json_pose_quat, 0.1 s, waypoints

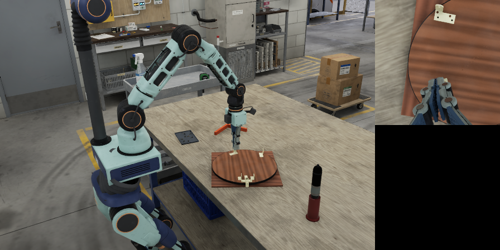R 506 -17 838, 0 0 -100, -7 -100 0, 0. Base. Camera -314 -1274 1635, 38 83 -41, 90 -44 -6
{"arm": {"position": [0.506, -0.017, 0.838], "rotation": [0.001, -0.999, 0.035, -0.002], "gripper": 0.000}, "base": [0.000, 0.000, 0.000]}

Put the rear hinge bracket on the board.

{"arm": {"position": [0.499, -0.002, 0.840], "rotation": [0.001, -0.994, -0.112, -0.002]}}
